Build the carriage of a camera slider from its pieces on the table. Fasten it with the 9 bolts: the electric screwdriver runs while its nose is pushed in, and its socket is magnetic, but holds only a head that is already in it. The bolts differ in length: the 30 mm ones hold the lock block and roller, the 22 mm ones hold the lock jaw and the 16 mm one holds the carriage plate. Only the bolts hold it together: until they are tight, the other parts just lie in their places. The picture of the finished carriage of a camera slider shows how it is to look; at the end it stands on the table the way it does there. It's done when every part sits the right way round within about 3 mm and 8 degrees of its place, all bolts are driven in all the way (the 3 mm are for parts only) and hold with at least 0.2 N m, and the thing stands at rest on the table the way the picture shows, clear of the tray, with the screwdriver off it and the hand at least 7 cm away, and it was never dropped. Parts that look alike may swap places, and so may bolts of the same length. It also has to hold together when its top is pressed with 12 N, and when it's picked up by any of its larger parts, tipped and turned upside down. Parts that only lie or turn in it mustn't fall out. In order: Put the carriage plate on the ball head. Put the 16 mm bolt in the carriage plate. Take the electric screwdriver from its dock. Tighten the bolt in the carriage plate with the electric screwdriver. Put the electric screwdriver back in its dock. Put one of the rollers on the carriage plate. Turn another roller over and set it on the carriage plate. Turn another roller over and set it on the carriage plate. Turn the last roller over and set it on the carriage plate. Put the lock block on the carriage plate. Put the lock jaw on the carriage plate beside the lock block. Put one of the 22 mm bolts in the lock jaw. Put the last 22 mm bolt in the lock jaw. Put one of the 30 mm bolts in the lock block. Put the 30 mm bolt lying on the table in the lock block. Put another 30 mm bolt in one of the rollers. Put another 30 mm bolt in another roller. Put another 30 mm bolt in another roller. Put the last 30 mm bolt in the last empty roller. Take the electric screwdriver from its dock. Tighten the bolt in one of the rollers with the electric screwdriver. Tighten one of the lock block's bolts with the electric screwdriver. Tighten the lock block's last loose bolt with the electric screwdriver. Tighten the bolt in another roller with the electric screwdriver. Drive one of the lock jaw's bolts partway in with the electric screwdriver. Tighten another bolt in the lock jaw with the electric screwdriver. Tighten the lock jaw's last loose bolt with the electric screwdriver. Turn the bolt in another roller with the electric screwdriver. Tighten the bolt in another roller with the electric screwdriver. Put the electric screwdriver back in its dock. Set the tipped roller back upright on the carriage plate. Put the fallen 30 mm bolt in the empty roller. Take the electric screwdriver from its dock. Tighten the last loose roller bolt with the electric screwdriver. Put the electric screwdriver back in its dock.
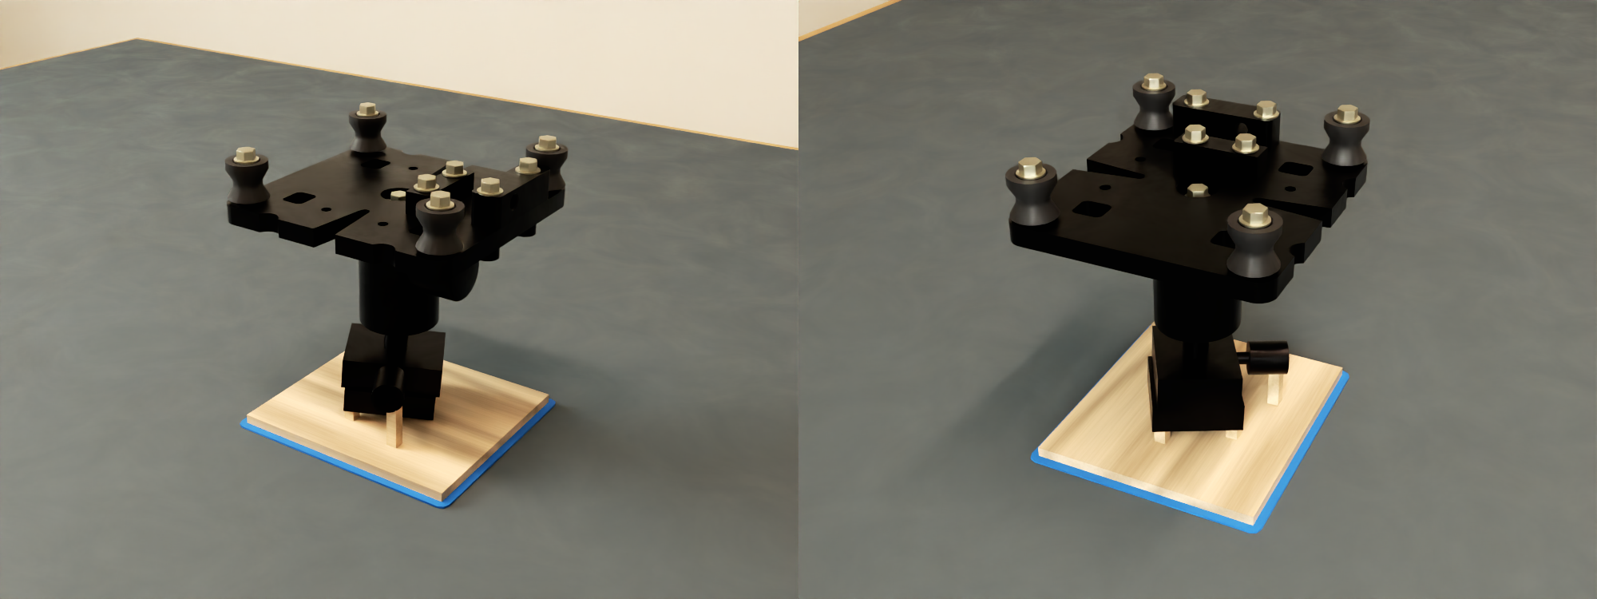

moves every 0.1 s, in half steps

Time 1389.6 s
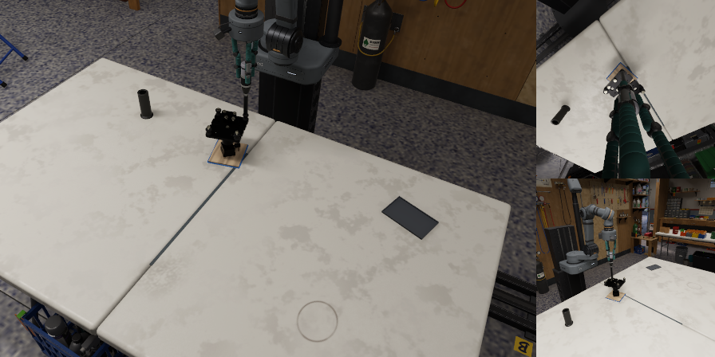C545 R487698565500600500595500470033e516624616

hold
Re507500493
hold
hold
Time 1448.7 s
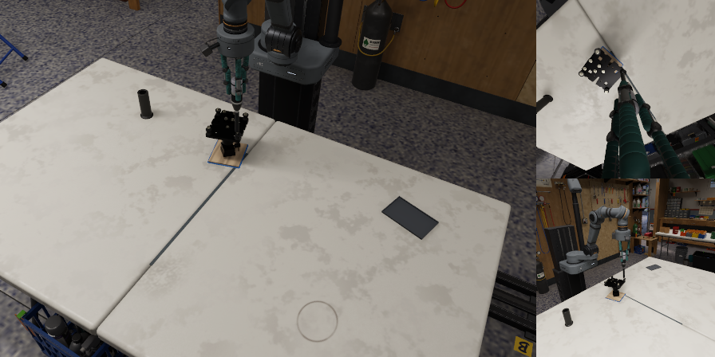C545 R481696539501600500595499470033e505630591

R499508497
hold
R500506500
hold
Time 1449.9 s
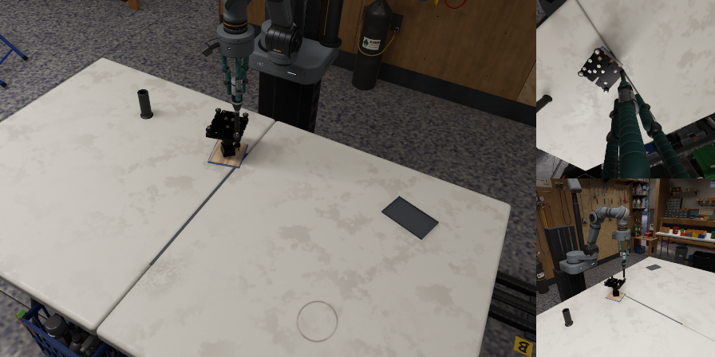C545 R481696539501600500595499470033e505630592

R498506499
hold
hold
hold
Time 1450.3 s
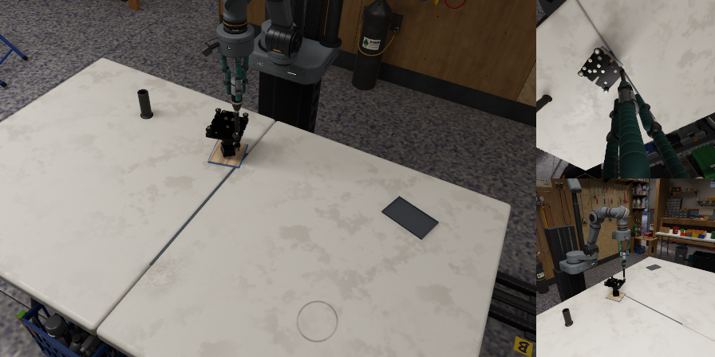C545 R481696539501600500595499470033e505630592

hold
hold
hold
hold
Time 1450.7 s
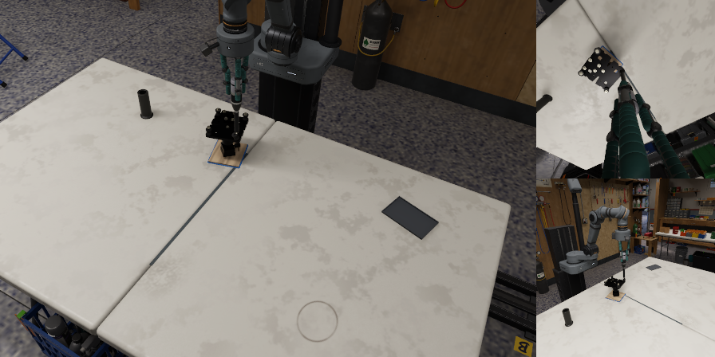C545 R481696539500600500595500470033e505630592

hold
hold
hold
hold
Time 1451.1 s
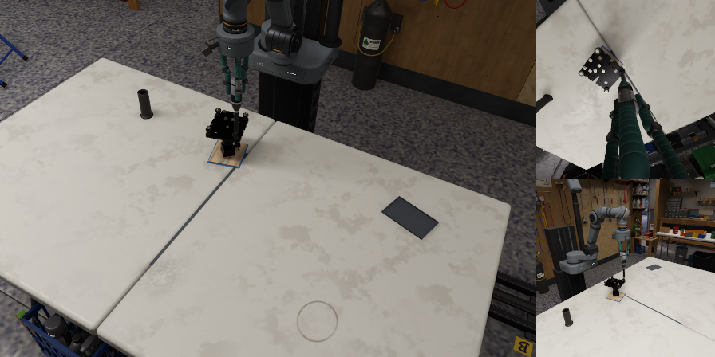C545 R481696539500600500595500470033e505630592

hold
R499504497
R498498499
R501496498
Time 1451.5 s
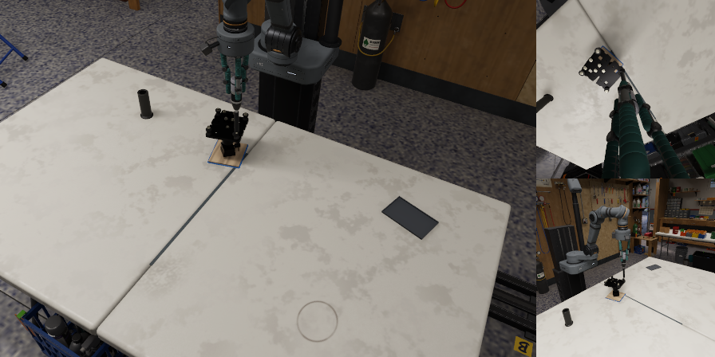C545 R481695539500600500595500470033e505630592

R502496497
R501494498
R500490500
R502490504
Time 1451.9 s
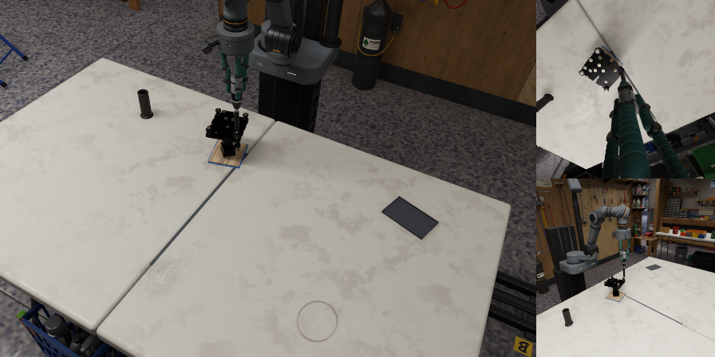C545 R481694539500600500595500470033e505630591

R508492505
R514494509
R515496510
R510498506
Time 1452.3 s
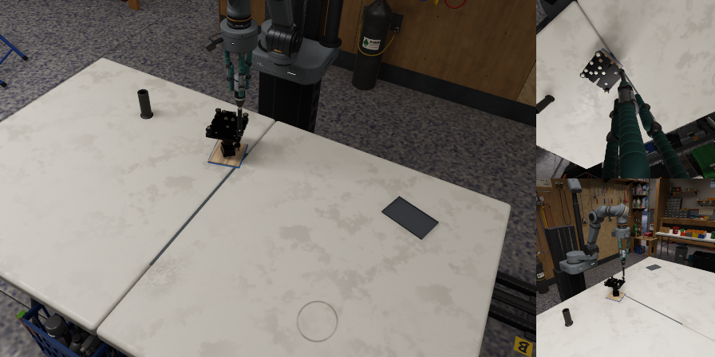C545 R484693541500600500595500470033e506629593

hold
hold
R500498500
hold
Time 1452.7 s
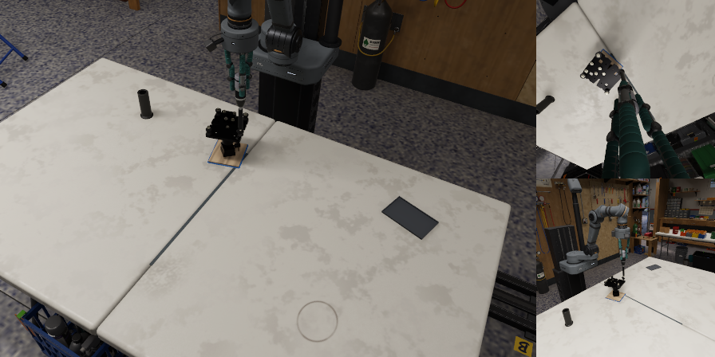C545 R484693541501600500595500470033e507629593

hold
hold
hold
hold
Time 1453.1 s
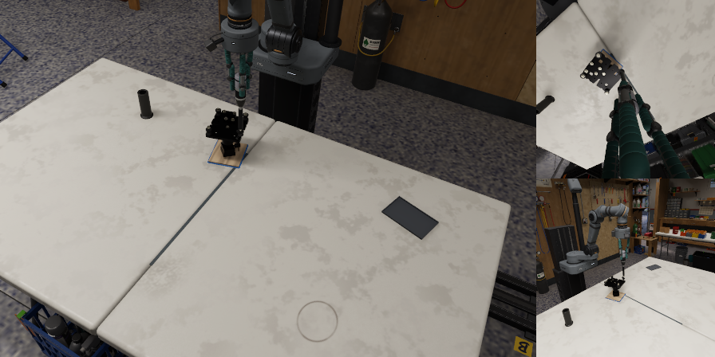C545 R484693541500600500595500470033e507629593

hold
hold
R493500496
R488502493
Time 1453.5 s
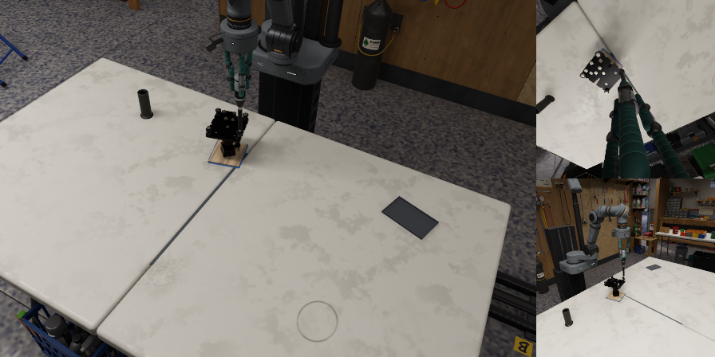C545 R483693540500600500595500470033e506629593

R485502493
R487502494
R492502497
R498504499
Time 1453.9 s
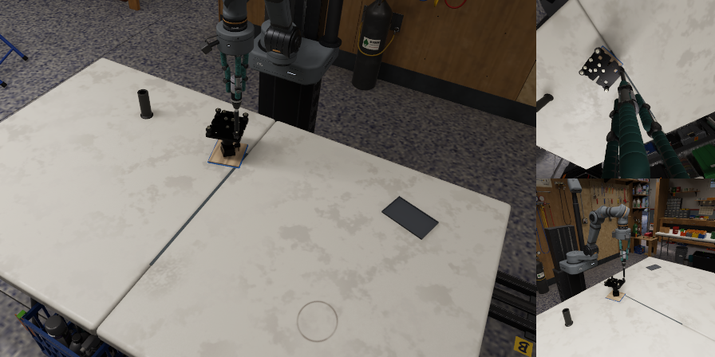C545 R481694539501600500595500470033e504630591

R500506500
R500508500
R500508500
R500512500
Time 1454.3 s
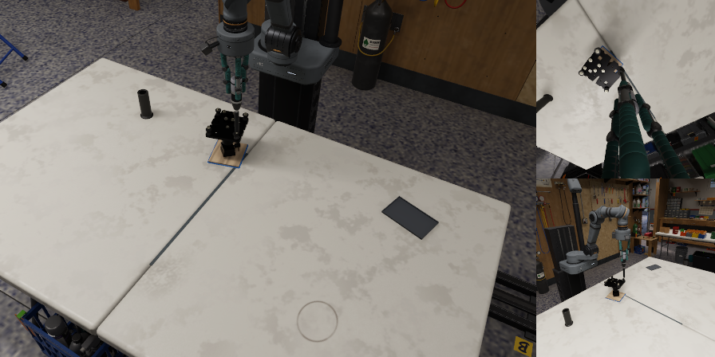C545 R481695539500600500595500470033e505630592

hold
hold
R499506497
hold
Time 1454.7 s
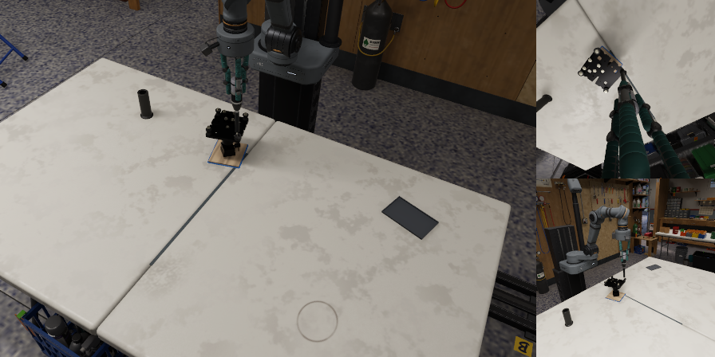C545 R481696539501600500595499470033e505630592

hold
hold
hold
hold
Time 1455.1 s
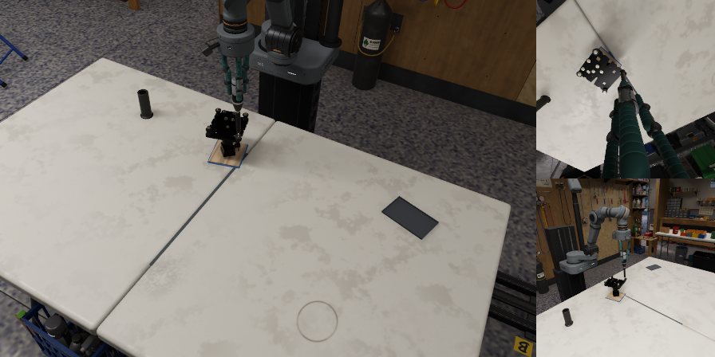C545 R481696538501600498595498470033e505630592

R493502503
R506496506
R508494498
R506492499
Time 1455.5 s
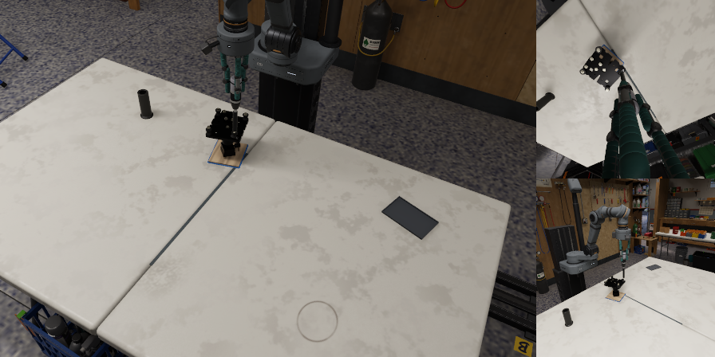C545 R481695539499600501595501470033e505630591

R507490504
R510490506
R516494508
R516498508
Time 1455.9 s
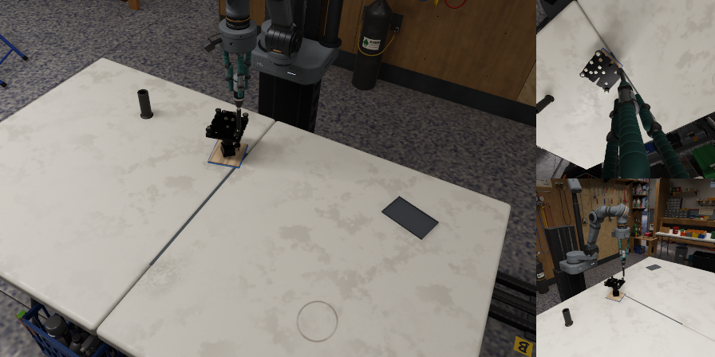C545 R483693540501600500595499470033e506629593

R510498506
hold
hold
R500500500
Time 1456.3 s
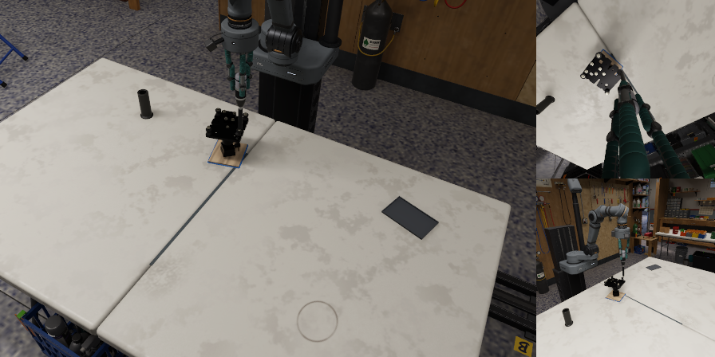C545 R484693541501600500595500470033e507629594

hold
hold
hold
hold
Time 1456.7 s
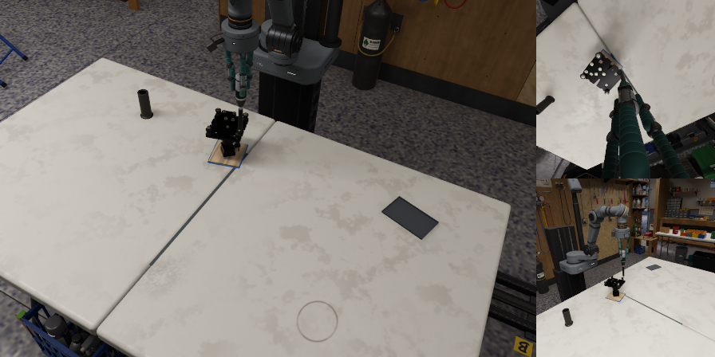C545 R484694541501600500595500470033e507629594

hold
hold
hold
R497498501
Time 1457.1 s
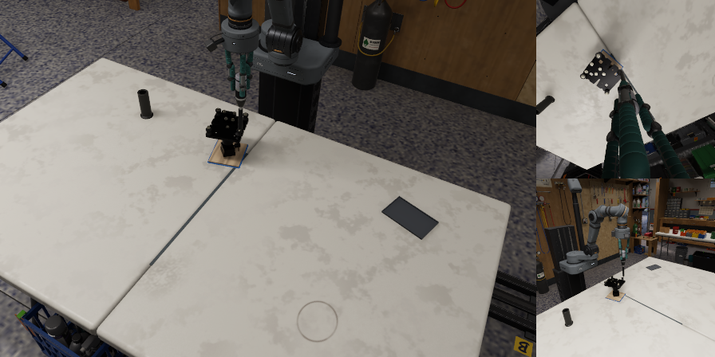C545 R484694541501600500595500470033e507629594

R490498496
R484498492
R484500492
R487500494
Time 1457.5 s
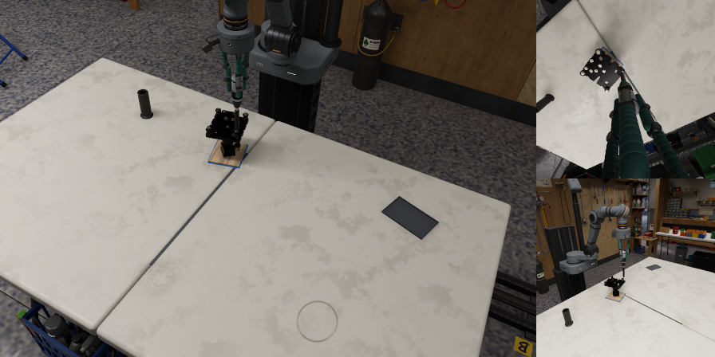C545 R481694539501600500595500470033e505629592

R493502496
R498504499
R501508498
R502510501
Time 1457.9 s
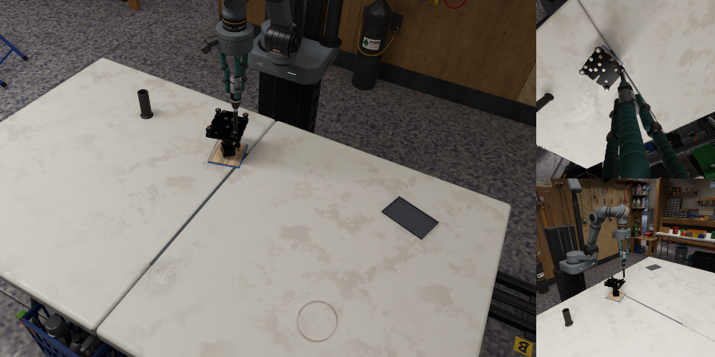C545 R480695539500600500595500470033e504630591

R502512501
R503512499
hold
hold
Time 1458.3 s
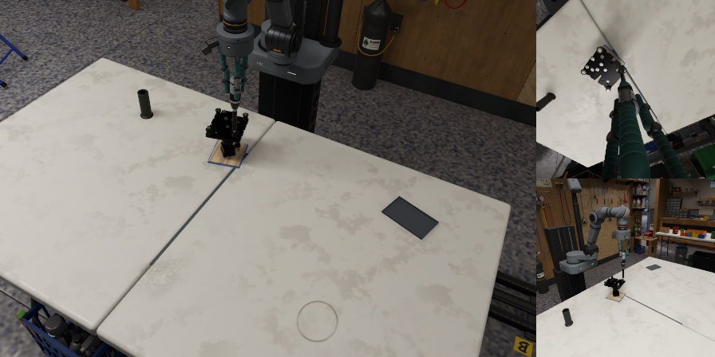C545 R480696540499600501595502470033e505630591

hold
hold
hold
hold
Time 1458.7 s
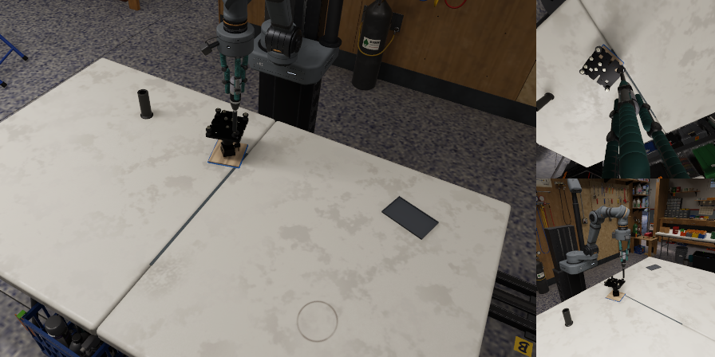C545 R480696539499600500595501470033e505630591

hold
hold
R507506500
hold
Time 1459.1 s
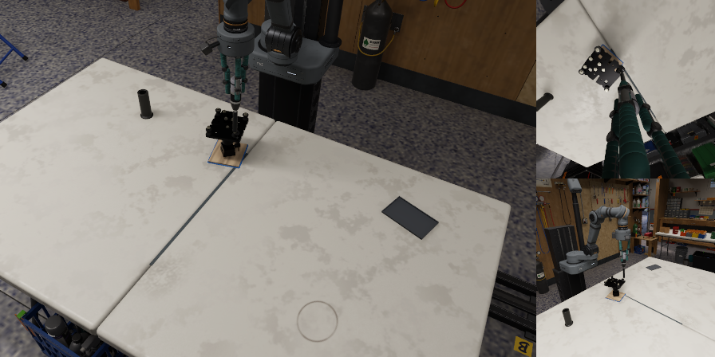C545 R481695539499600499595501470033e505630592

hold
R504508500
R506508499
hold
R506508502
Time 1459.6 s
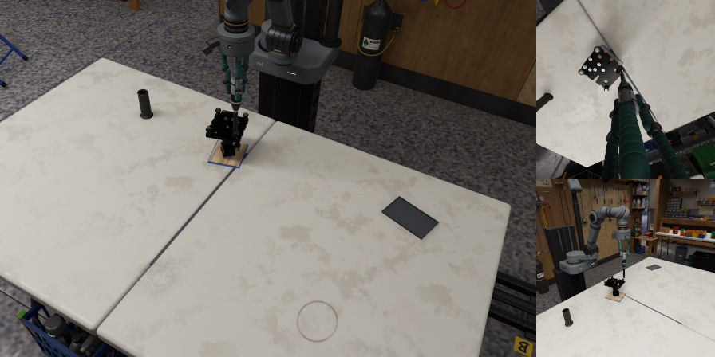C545 R481696539499600500595501470033e505630592

R505508503
R504506505
R501506503
R500508500
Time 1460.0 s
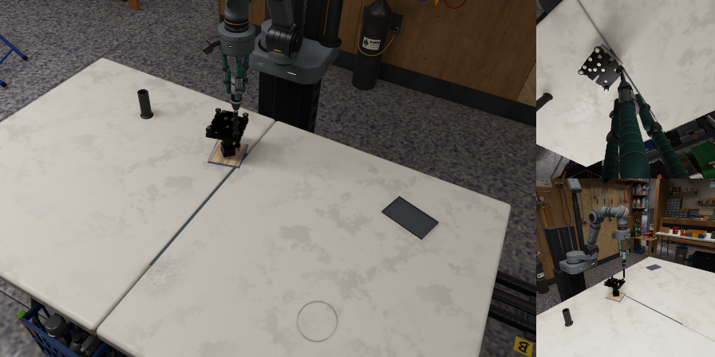C545 R481695539499600499595501470033e506629593

hold
R504508500
hold
hold
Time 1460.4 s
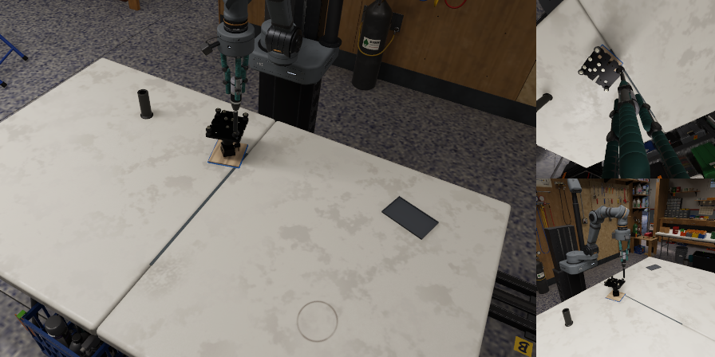C545 R481696539499600499595500470033e505629592

hold
R504508500
hold
hold
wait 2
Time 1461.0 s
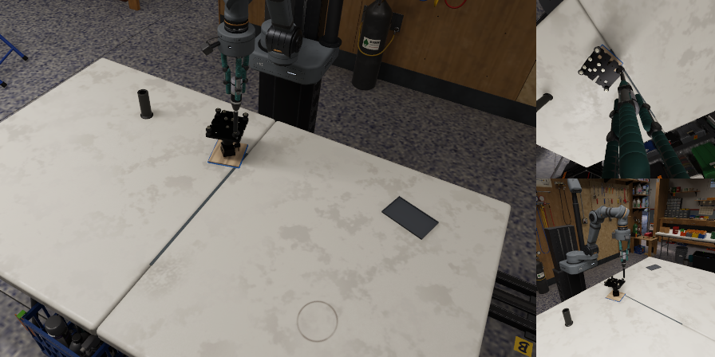C545 R481696539499600499595501470033e506629592

hold
hold
hold
hold
hold
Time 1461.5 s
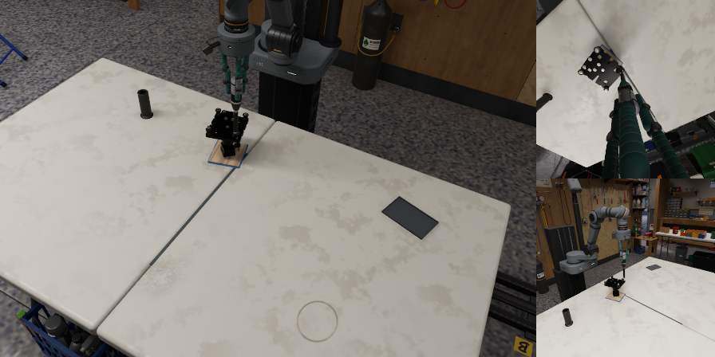C545 R481696539499600499595501470033e506629592

hold
hold
hold
hold
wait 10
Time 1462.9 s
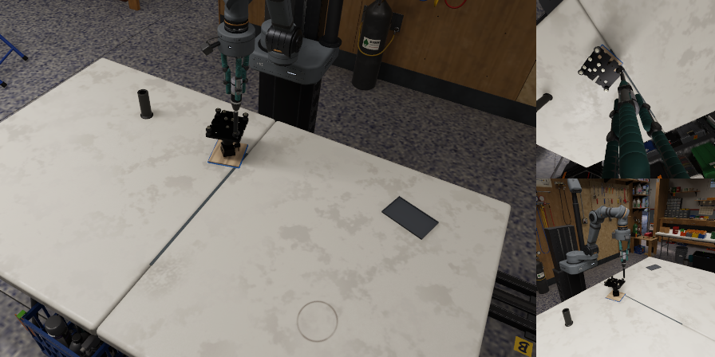C545 R481696539499600499595501470033e506629592

hold
hold
hold
hold
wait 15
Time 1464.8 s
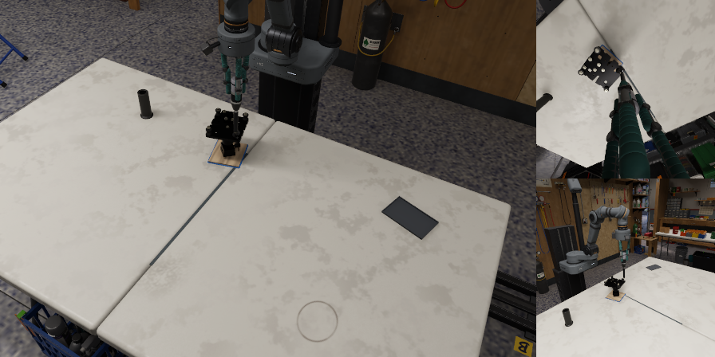C545 R481696539499600499595501470033e506629592

hold
hold
hold
hold
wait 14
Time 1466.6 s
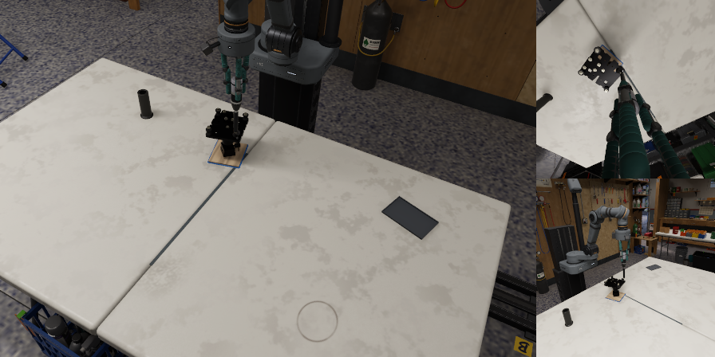C545 R481696539499600499595500470033e506629592

hold
hold
hold
hold
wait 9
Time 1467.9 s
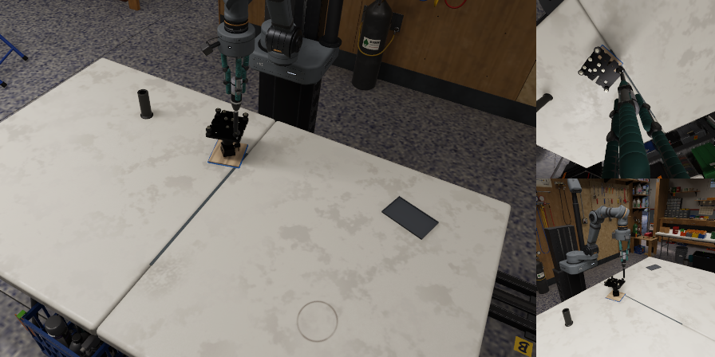C545 R481696539499600499595500470033e506629592

hold
hold
hold
hold
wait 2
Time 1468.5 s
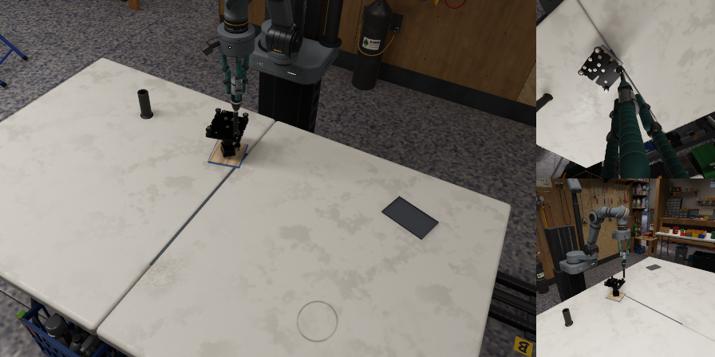C545 R481696539499600499595500470033e506629592

hold
hold
hold
hold
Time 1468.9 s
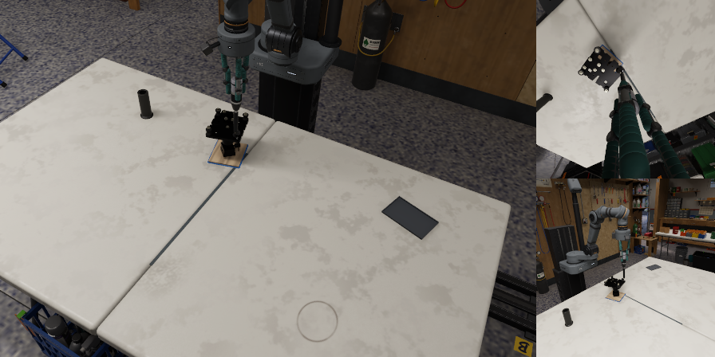C545 R481696539499600499595501470033e506629592

hold
hold
hold
hold
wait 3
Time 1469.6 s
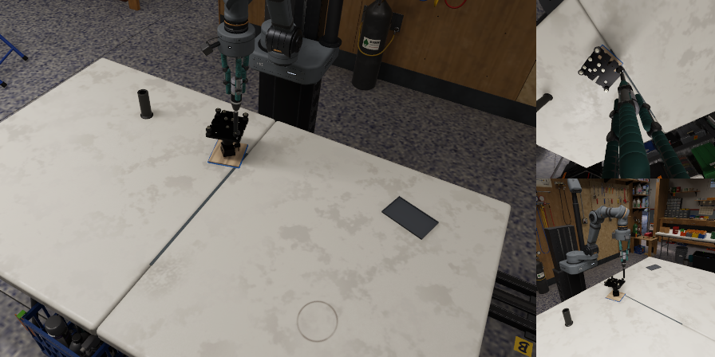C545 R481696539499600499595501470033e506629592

hold
hold
hold
hold
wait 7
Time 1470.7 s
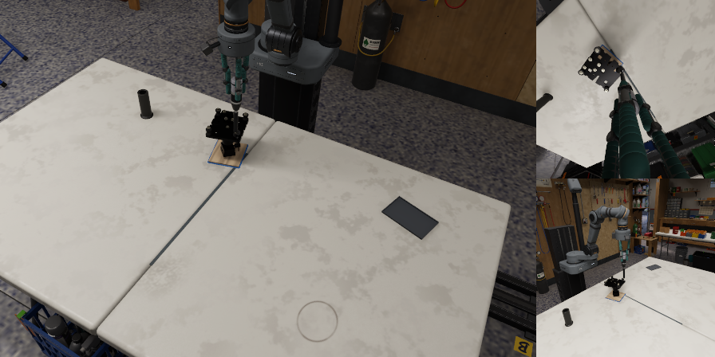C545 R481696539499600499595501470033e506629592

hold
hold
hold
hold
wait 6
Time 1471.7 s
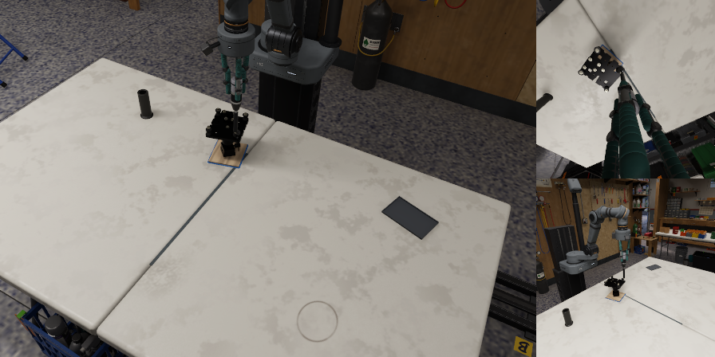C545 R481696539499600499595501470033e506629592

hold
hold
hold
hold
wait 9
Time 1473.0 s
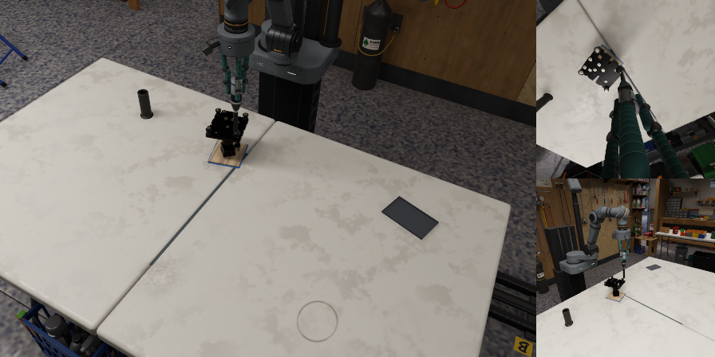C545 R481696539499600499595501470033e506629592

hold
hold
hold
hold
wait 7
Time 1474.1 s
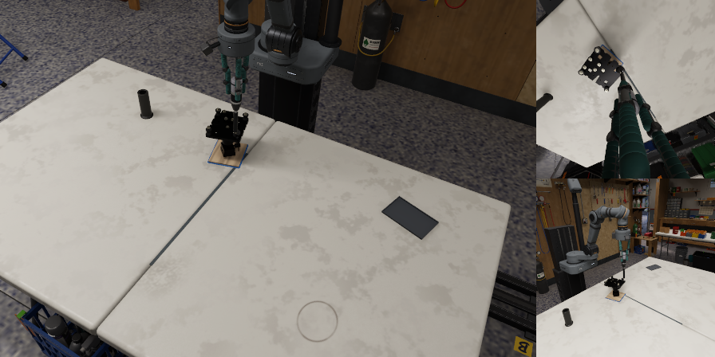C545 R481696539499600499595501470033e506629592

hold
hold
hold
hold
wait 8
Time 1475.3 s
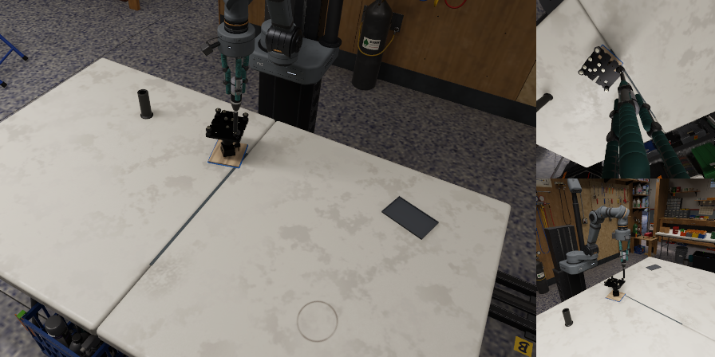C545 R481696539499600499595501470033e506629592

hold
hold
hold
hold
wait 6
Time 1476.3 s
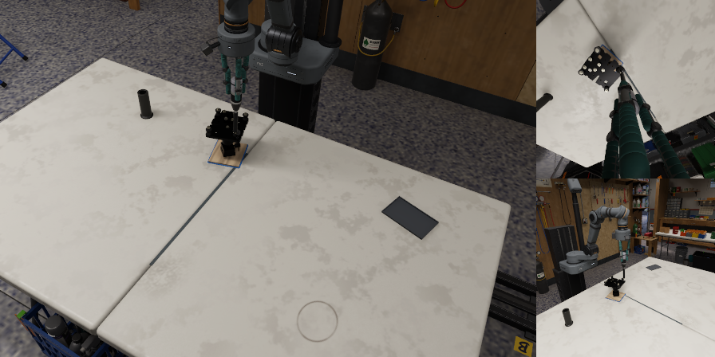C545 R481696539499600499595501470033e506629592

hold
hold
hold
hold
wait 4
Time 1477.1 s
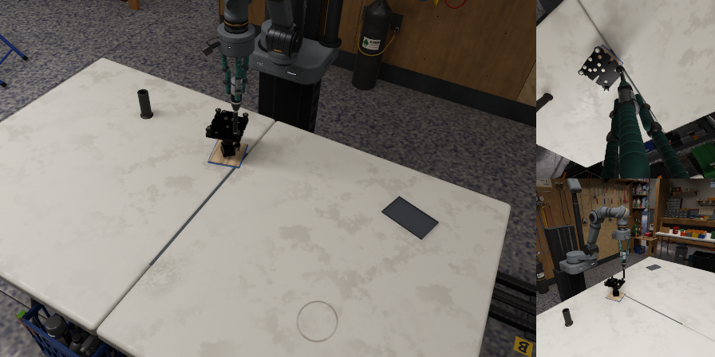C545 R481696539499600499595501470033e506629592

hold
hold
hold
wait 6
R503504499
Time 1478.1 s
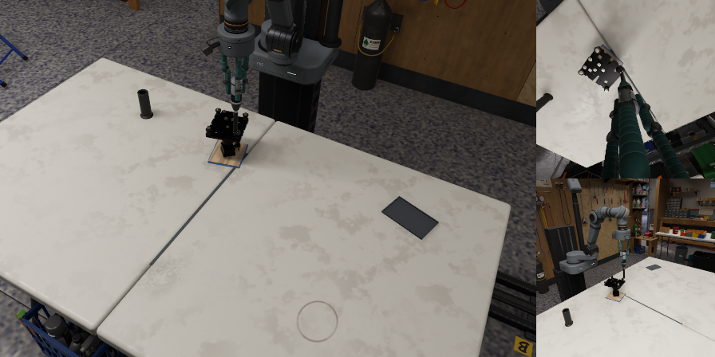C545 R481696539499600499595501470033e506629592

R503500499
R504496500
R504492500
R503486499
